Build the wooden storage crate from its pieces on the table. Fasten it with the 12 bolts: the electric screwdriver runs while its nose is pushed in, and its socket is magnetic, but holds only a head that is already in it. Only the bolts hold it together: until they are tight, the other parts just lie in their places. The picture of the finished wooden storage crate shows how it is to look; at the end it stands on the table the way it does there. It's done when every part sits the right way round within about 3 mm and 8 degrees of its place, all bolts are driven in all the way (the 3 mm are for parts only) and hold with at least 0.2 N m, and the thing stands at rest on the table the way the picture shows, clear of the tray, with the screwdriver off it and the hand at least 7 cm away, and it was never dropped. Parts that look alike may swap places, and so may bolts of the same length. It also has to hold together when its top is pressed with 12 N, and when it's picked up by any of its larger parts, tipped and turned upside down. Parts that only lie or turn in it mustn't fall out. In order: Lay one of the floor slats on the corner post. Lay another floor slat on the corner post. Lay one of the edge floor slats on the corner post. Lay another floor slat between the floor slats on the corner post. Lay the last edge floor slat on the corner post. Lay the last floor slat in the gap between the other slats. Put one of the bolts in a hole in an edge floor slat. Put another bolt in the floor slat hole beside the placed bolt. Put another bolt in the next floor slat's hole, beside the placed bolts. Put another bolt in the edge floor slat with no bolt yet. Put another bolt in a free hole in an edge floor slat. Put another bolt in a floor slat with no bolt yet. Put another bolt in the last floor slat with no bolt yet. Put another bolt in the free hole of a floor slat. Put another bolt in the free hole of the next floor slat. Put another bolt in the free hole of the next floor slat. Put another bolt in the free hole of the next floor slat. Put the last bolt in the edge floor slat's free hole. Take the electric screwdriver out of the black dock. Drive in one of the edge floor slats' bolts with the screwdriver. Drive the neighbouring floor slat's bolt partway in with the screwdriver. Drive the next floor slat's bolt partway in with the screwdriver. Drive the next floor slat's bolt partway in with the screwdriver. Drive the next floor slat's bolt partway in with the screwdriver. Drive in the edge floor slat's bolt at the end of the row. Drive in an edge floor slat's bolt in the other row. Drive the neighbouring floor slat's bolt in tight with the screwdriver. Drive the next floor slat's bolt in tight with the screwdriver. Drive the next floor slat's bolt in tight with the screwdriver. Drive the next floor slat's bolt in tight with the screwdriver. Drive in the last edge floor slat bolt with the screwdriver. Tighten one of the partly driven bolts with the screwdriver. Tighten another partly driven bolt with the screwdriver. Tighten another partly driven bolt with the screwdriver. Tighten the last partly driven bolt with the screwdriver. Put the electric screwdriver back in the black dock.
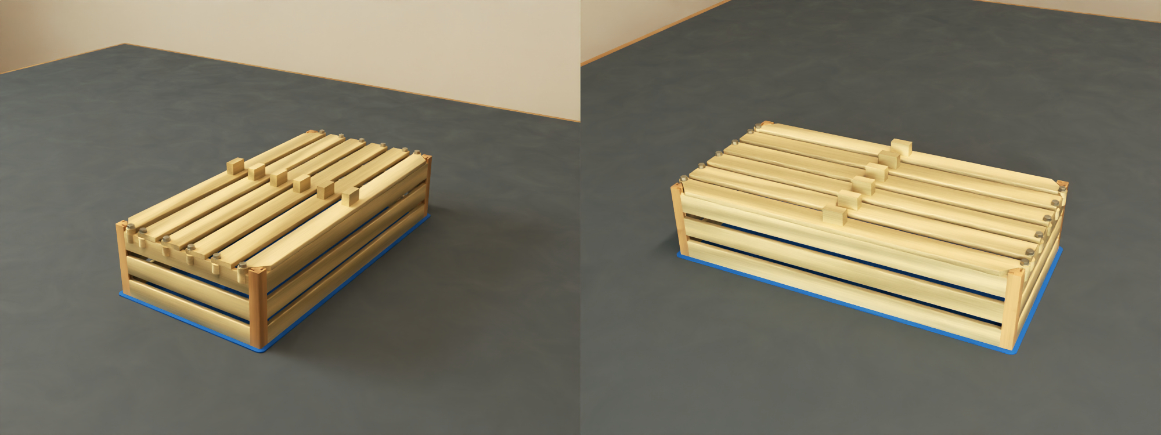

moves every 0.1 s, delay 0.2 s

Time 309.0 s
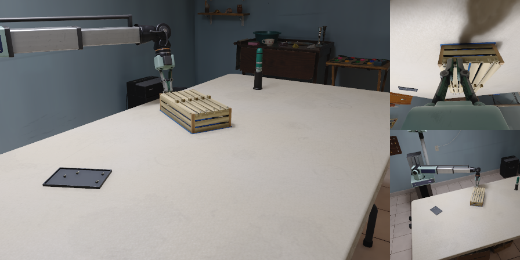C520 R468586620510595470590504543012e442534625

hold
hold
R500498500
R500493501
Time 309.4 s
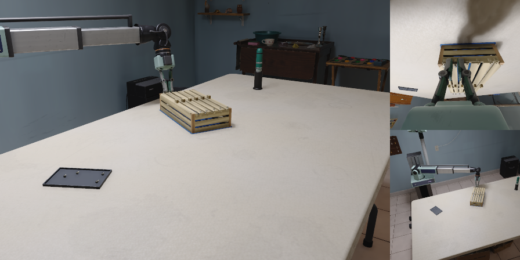C520 R468586620510595470590504543011e442534625

R500487500
R498480496501500501500
R495476488504501502500
R491477472507503503500
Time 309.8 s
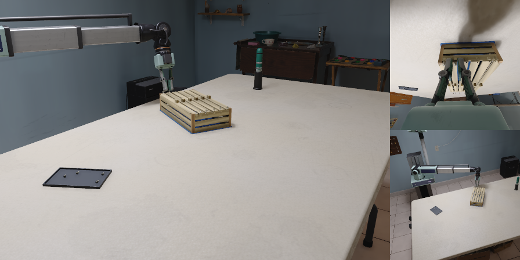C520 R468583620510595470590504543011e442531625

R487481458510504504500
R484489447512504505500
R482495442513504505500
R481499440513505505500
